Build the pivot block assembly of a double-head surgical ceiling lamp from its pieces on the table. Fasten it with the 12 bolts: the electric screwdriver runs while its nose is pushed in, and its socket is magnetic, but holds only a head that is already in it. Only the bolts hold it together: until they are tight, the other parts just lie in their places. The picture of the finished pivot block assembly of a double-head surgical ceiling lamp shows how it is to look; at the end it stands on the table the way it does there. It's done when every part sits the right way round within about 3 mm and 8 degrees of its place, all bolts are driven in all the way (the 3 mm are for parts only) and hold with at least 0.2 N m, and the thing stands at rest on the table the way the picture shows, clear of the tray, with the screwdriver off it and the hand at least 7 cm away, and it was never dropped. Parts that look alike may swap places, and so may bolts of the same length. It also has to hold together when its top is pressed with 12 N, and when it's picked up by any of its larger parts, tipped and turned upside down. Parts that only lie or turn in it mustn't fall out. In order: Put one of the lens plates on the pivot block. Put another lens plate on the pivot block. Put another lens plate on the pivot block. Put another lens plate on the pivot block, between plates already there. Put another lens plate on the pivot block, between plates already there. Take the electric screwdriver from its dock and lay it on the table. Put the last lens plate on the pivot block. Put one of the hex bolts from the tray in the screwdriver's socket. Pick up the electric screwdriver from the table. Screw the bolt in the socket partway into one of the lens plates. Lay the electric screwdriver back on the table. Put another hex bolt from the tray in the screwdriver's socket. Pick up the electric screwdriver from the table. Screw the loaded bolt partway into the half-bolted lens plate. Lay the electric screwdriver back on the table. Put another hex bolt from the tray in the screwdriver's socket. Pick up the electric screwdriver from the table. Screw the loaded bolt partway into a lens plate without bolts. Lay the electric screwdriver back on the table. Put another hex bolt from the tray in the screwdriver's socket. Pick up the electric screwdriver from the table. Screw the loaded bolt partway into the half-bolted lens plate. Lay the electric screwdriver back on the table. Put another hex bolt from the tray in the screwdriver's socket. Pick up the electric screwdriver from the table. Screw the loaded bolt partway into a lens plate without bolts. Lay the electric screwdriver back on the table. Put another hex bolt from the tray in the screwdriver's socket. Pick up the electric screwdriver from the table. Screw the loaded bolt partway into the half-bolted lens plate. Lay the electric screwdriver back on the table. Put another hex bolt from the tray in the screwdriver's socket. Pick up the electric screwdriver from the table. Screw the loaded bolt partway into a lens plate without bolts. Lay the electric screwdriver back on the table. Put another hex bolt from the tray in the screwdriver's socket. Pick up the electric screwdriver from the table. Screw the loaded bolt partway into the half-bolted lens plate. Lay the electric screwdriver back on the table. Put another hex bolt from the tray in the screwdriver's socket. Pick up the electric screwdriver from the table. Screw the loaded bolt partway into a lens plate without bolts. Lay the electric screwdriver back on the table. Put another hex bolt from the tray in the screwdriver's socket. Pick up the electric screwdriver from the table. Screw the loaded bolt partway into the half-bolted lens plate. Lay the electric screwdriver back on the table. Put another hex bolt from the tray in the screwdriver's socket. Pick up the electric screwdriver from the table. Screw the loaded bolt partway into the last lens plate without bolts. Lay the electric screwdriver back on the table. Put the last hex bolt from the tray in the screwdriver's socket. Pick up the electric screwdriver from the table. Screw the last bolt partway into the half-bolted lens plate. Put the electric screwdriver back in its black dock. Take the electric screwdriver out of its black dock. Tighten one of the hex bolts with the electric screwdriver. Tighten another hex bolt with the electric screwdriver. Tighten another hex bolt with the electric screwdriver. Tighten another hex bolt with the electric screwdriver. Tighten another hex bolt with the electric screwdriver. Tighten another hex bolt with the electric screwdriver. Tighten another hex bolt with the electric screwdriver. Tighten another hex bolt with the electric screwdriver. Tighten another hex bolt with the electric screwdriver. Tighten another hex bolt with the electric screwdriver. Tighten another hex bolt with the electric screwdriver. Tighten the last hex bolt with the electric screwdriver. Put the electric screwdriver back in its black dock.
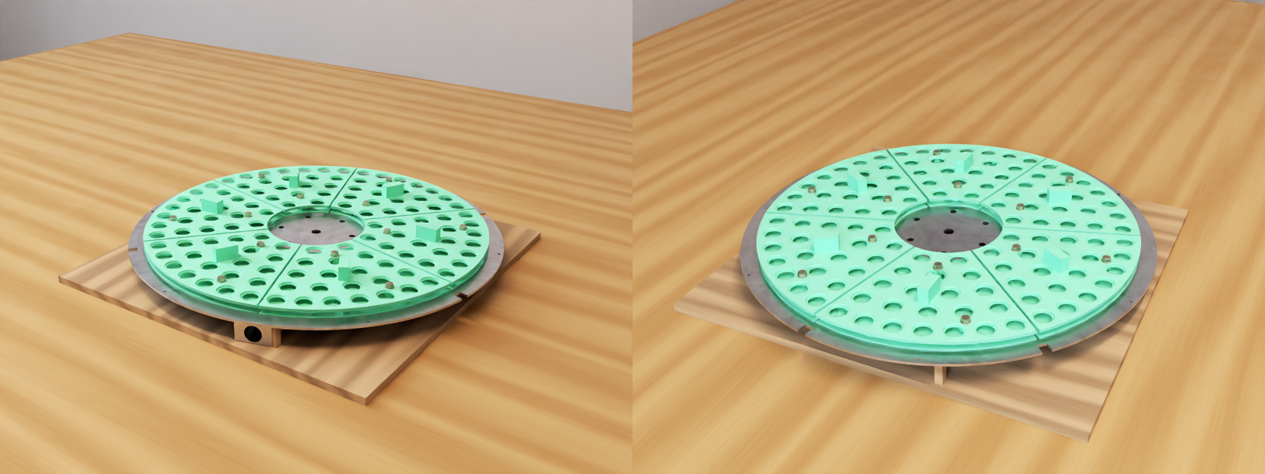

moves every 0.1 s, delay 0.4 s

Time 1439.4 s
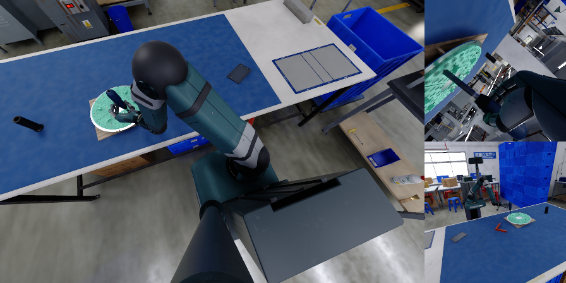C569 R394637352454507588412500453024t515529623i520568625m504568625e476549304

hold
R500500500
R500495500e499494500
R500490500e499489501
